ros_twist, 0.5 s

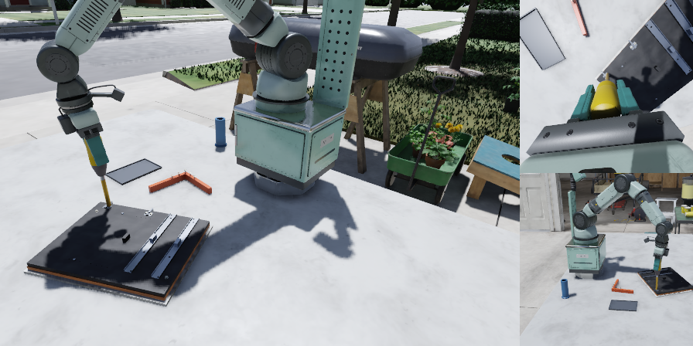R 451 -243 171, -14 4 -99, 23 97 0, 39. Camera 778 489 527, -70 -53 -48, -61 79 3

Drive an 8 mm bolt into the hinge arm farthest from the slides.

twist: {linear: {x: 0.000, y: 0.000, z: -0.007}, angular: {x: 0.00, y: 0.00, z: 0.00}}
gripper: {position: 0.030}
